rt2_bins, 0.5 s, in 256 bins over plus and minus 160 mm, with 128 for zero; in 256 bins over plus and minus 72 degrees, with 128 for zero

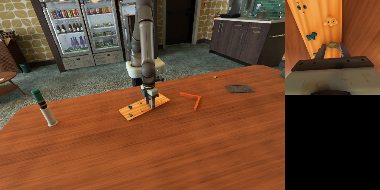R 538 -49 20, 0 0 -100, 93 36 0, 47. Base. Camera 1218 -214 522, -84 15 -53, 22 97 -8

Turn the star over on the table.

0 128 129 136 128 128 128 156 128 128 128
